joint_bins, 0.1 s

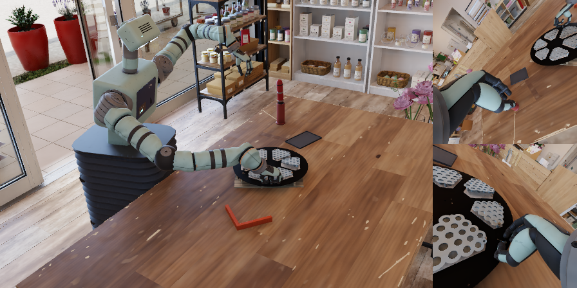R joints 66 36 -45 58 84 -60 30, 685 -150 28, -10 25 -96, 96 28 -3, 6, tips 15 26 91, 15 53 92, 5 37 62. L joints 59 106 -29 122 114 -75 54, 469 332 295, 0 0 -100, -98 18 0, 10, tips 13 -27 105, 18 -51 105, 3 -50 105. Torso joints 188. Base. Camera 963 -1569 1007, -29 83 -48, 95 29 -7

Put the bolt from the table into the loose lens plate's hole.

128 127 128 126 128 129 126 20 128 128 128 128 128 128 128 128 128 128 128 128 128 128 128 128 32 128 128 128 128 128 128 128 128 128 128 128 128 128
